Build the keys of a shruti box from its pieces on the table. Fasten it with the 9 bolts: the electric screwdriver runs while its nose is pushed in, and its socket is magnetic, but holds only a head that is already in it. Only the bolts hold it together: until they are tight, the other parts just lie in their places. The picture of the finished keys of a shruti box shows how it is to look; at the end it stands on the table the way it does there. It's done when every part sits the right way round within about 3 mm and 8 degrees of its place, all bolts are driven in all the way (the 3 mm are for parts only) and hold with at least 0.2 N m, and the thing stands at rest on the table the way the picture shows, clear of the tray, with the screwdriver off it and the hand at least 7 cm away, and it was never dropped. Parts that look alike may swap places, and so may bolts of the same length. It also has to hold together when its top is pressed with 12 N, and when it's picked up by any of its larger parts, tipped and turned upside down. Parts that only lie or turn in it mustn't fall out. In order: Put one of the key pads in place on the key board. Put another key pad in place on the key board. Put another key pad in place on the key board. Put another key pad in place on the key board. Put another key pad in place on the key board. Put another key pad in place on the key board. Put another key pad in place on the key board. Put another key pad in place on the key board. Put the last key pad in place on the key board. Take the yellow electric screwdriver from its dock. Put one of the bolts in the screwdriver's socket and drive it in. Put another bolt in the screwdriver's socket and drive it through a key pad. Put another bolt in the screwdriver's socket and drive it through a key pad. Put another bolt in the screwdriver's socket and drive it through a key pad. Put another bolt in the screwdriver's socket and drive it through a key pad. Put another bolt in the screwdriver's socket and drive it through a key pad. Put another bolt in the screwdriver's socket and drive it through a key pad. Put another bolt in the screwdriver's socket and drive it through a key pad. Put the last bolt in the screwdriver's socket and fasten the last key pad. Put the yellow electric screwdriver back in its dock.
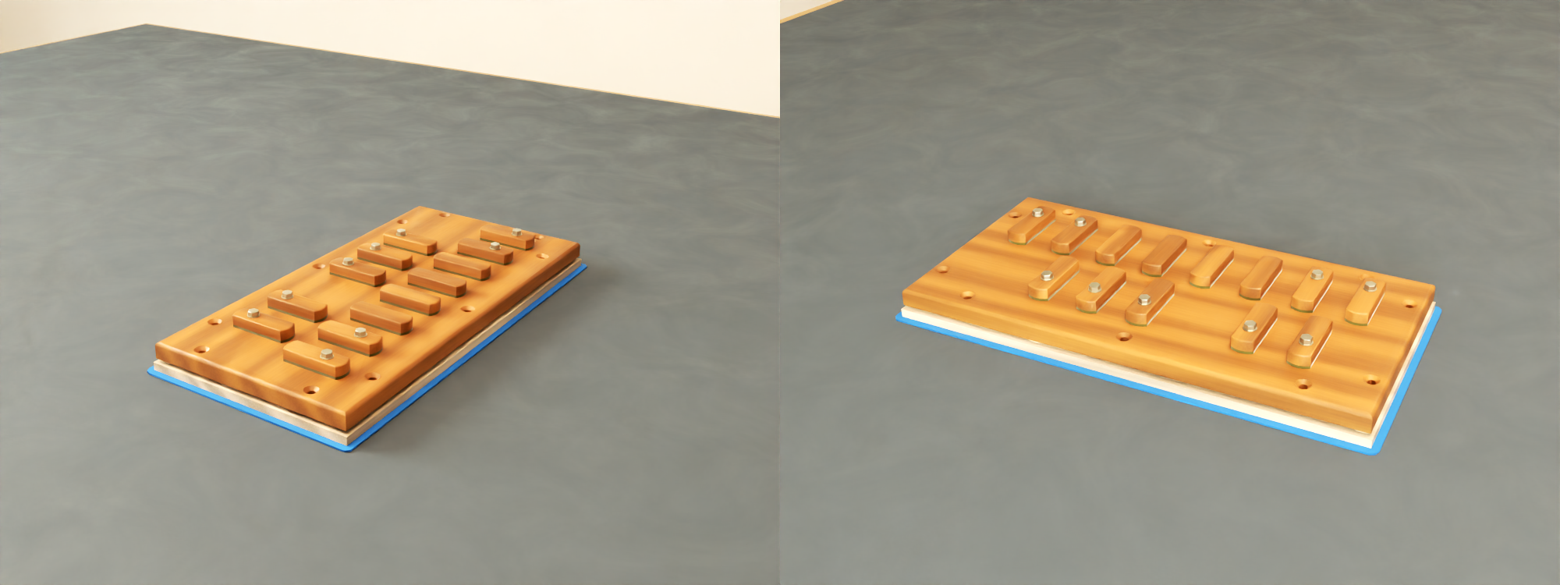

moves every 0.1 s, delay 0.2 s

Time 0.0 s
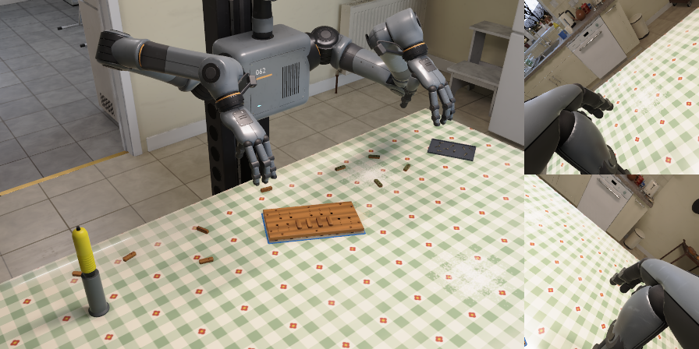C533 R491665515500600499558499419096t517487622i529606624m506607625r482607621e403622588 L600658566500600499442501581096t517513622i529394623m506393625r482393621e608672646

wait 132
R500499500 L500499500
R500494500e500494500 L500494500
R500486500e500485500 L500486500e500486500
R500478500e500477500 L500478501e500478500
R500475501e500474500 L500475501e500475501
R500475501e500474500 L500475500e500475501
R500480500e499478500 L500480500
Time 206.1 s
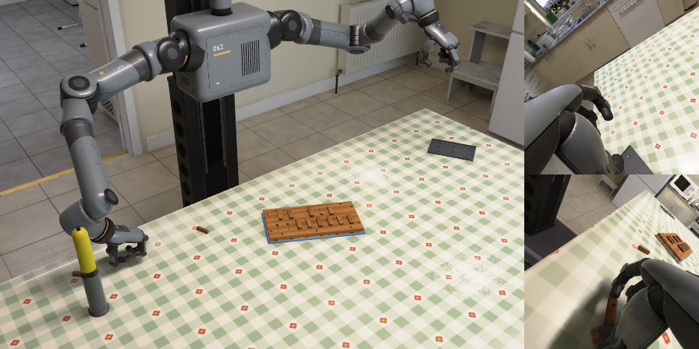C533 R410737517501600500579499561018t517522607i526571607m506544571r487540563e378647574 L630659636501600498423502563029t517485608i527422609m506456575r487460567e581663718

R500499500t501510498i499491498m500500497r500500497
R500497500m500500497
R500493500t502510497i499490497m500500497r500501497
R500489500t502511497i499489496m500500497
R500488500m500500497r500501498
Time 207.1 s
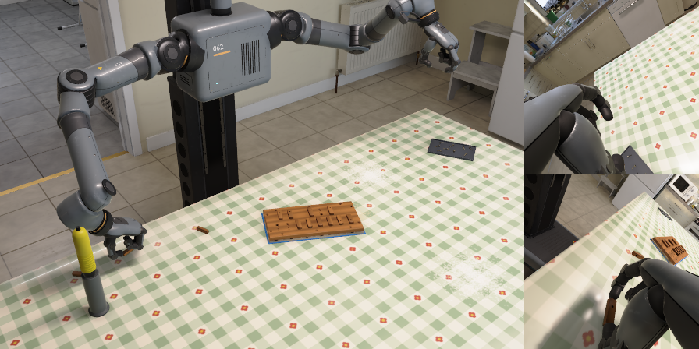C533 R410732517501600500579499561018t516523608i526570609m506545564r486542557e377644575 L630659636501600498423502563029t517485608i527422609m506456575r487460567e581663718

hold
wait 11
R501494501
R503482502
R509469503
R518461506500498500500
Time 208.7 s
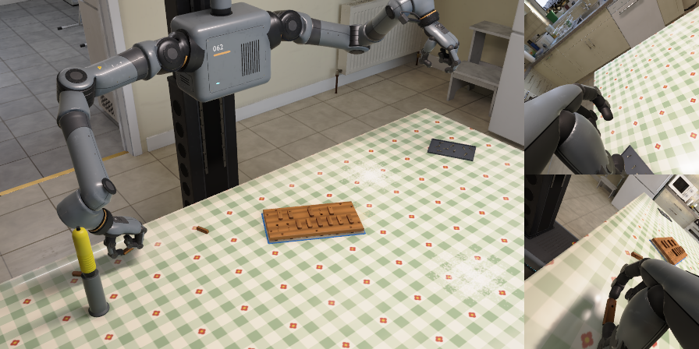C533 R411728517501600500579499561018t517523608i526570609m506545564r486543556e376641576 L630659636501600498423502563029t517485608i527422609m506456575r487460567e581663718

R527463509500496500500
R536473512500493500500
R543485513500491500500
R547494514500491500500
R548499514500491500500t503511496
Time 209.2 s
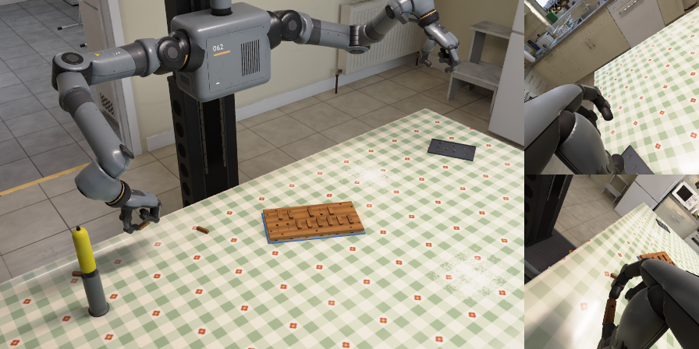C533 R427713522501600499573500568018t517523608i526570609m506545564r486543556e376634577 L630659636501600498423502563029t517485608i527422609m506456575r487460567e581663718

R547501514500490500500e513513487
R547501515500490500500
R549500515500490500500
R549500515500490500500
R549500514499490500500
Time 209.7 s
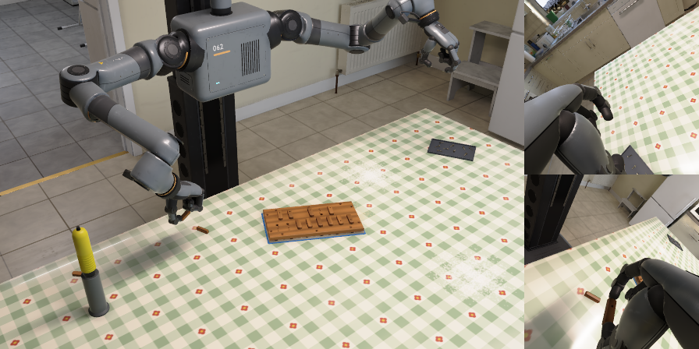C533 R453713530500600500560500580018t517523608i526570609m506545564r486543556e383642570 L630659636501600498423502563029t517485608i527422609m506456575r487460567e581663718

R549500514499490500500
R549499514499490499500
R549499515499490499500e534513485
R548499515500490500500
R548499515500491500500
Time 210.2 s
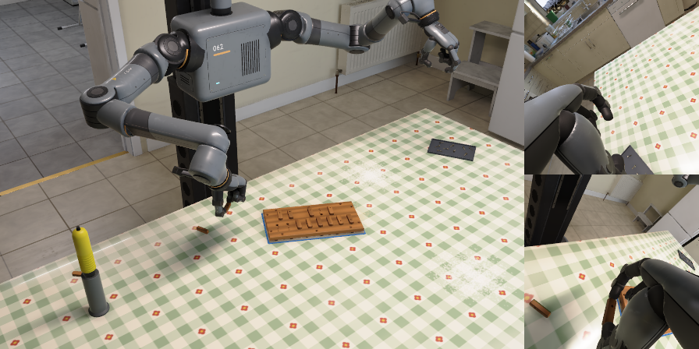C533 R479713538501600498543501590018t517523608i526570609m506545564r486543556e399652562 L630659636501600498423502563029t517485608i527422609m506456575r487460567e581663718

R547500515499491500500
R547500516499490500500
R548500516499490499500
R549500516499490499500e549503498
R549499516499490500500
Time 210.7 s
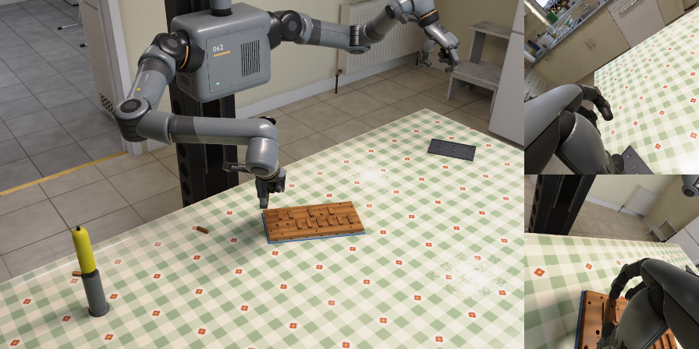C533 R505712546501600498526502597018t517523608i526570609m506545564r486543556e422658557 L630659636501600498423502563029t517485608i527422609m506456575r487460567e581664718

R548500516499490500500
R546505517499491499500
R542513515499492499500
R534527511500494500500
R523534507500497500500
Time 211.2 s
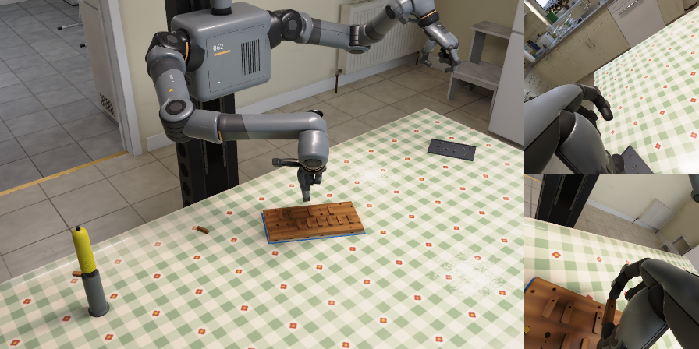C533 R531715555501600497508503600018t517523608i526570609m506545564r486543556e450659561 L630659636501600498423502563029t517485608i527422609m506456575r487460567e581663718

R513534505499499499500
R506525503
R501512501
hold
hold
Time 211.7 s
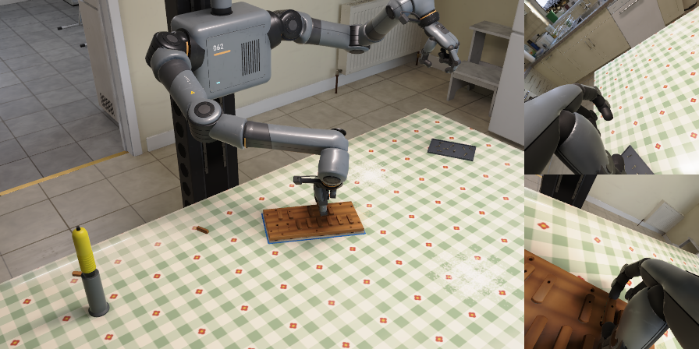C533 R538729558501600497505503600018t517523608i526570609m506545564r486543556e460664567 L630659636501600498423502563029t517485608i527422609m506456575r487460567e581663718

hold
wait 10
R500501500
R501503500
R502505500
R502505500
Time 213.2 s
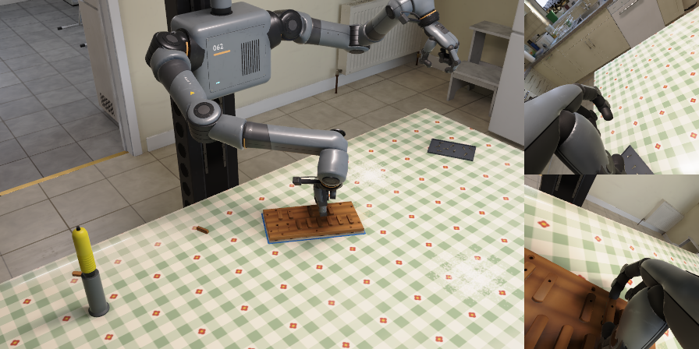C533 R538729557501600497505503600018t517523608i526570609m506545564r486543556e460664568 L630659636501600498423502563029t517485608i527422609m506456575r487460567e581663718

R500504500
R499503500
R499503500
R500502500
R500502500
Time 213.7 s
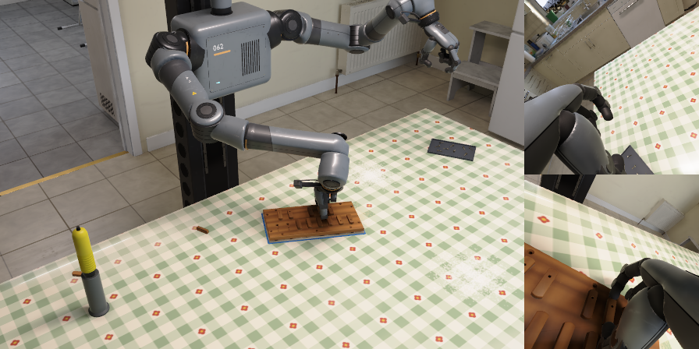C533 R538732557501600497505503600018t517523608i526570609m506545564r486543556e461665568 L630659636501600498423502563029t517485608i527422609m506456575r487460567e581663718

Re501497499
hold
hold
hold
hold
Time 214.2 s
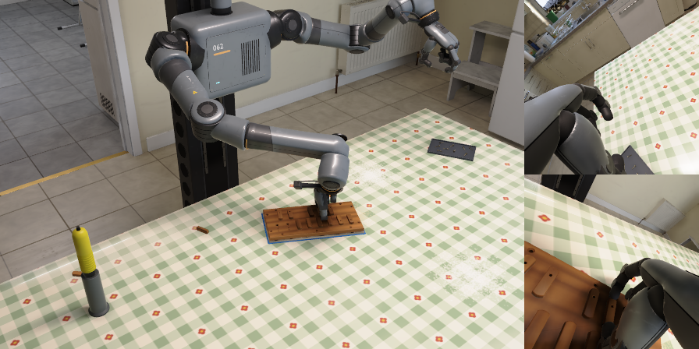C533 R538732557501600497505503600018t517523608i526570609m506545564r486543556e462664568 L630659636501600498423502563029t517485608i527422609m506456575r487460567e581663718

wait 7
Rt501507498i499493497
Rt500501500i500499500
Rt500499500i500501500
Rt500498500i500502500
Rt500497500i500502500
Rt500496500i500503500
Ri500503500
Rt500497500
hold
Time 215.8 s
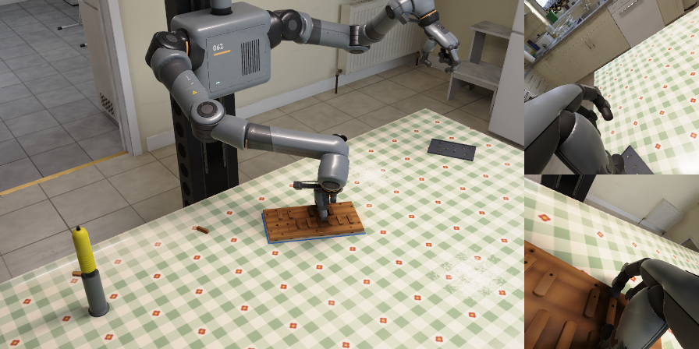C533 R538732557501600497505503600023t517519608i526574609m506545564r486543556e462664568 L630659636501600498423502563029t517485608i527422609m506456575r487460567e581663718

hold
Rt501499500
hold
hold
hold
hold
hold
hold
Rt501500501
hold
hold
hold
hold
hold
hold
hold
hold
Rt501500500
hold
hold
Rt500500499
hold
hold
R500500500
hold
hold
hold
Rt500500501
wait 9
Rt500500499
hold
R499499500
R496489498500502500500
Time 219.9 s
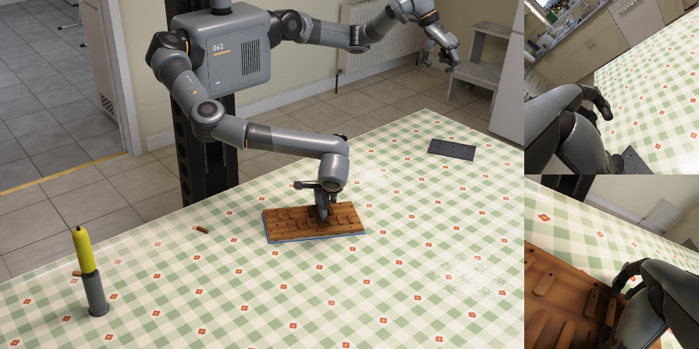C533 R539732557501600497505503600025t517518608i527575609m506545564r486543556e462664568 L630659636501600498423502563029t517485608i527422609m506456575r487460567e581663718

R491479494500505500500t500499501
R478480485500512500500m500499504r500499504
R465487477501519500500t500499500i500501500m500500506r500499505
R457493474501523500500m500500506r500500506e441499483
R455496474501524500500m500500506r500499506
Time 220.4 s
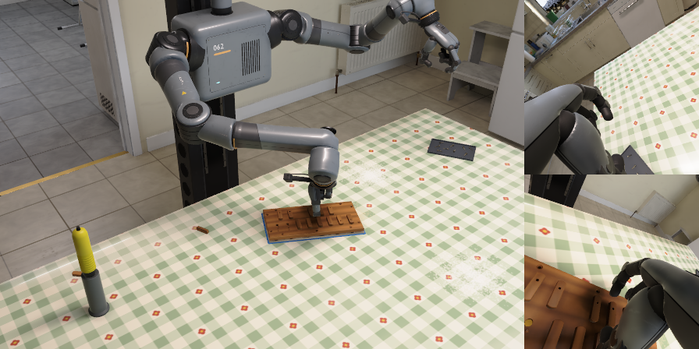C533 R530725551501600497522503597026t517517608i527575609m506544567r487542559e447663562 L630659637501600498423502563029t517485608i527422609m506456575r487460567e581663718

R455497475501524500500t500499500m500500505r500499505
R456497476501524500500i500501500m500499504r500499504
R456496476501524500500
R456496476501523500500t500499500e451488505
R456496475501523499500m500500501
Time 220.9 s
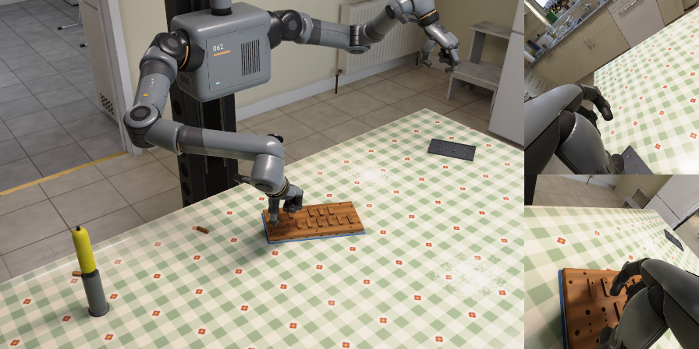C533 R505723538500600497563502578027t517516608i527576609m506544574r487541566e416662559 L630659636501600498423502563029t517485608i527422609m506456575r487460567e581663718

R456496475501524499500t500499500i500501500
R456496475501523500500
R456497475500522500500
R455499476500521500500e468481513
R454500478500519500500
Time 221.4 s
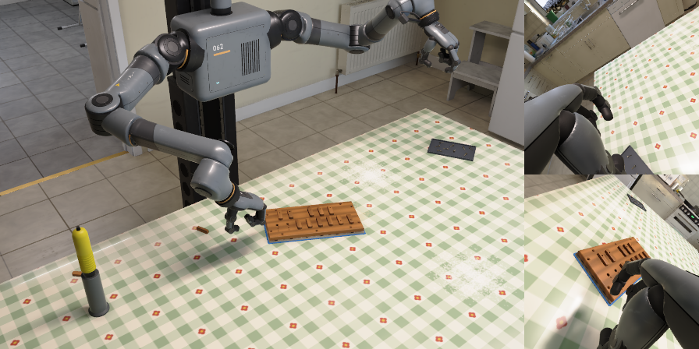C533 R481721524500600499590501544028t517516608i527577609m506544575r487541566e393654565 L630659636501600498423502563029t517485608i527422609m506456575r487460567e581663718

R453500481500517500500
R453500484500516499500t500499500
R453500485500514499500
R452500485500512500500
R451501487501511500500
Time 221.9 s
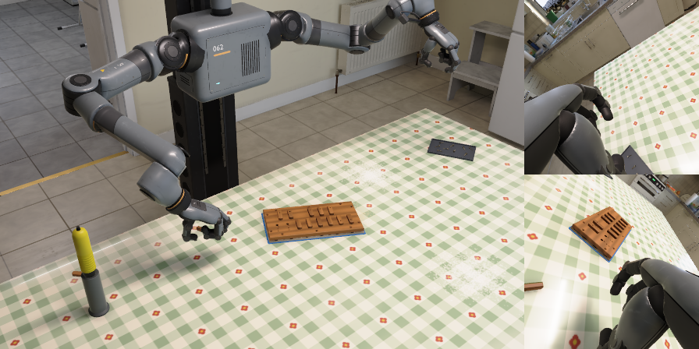C533 R456721514501600499599500513029t517515608i527577609m506544575r487541566e379644573 L630659636501600498423502563029t517485608i527422609m506456575r487460567e581664718

R451502488501509500500
R451502490500507500500e492484509
R451503492500507500500
R451504491500507501500
R451504490500506501500
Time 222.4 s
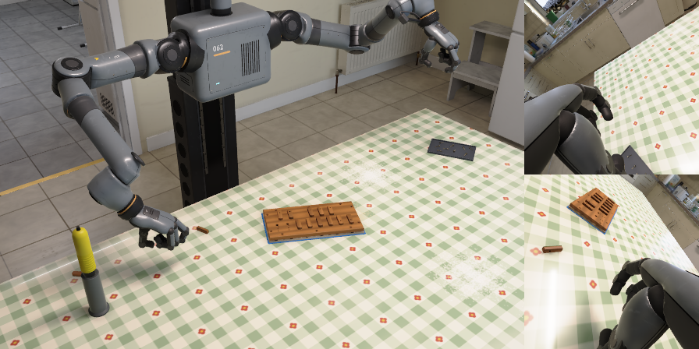C533 R429721508501600499600499496029t517515608i527577609m506544575r487541566e374635579 L630659636501600498423502563029t517485608i527422609m506456575r487460567e581664718

R449503490500505500500
R449504491501506500500
R449503491501506500500
R449503491500506500500
R449503491500506500500
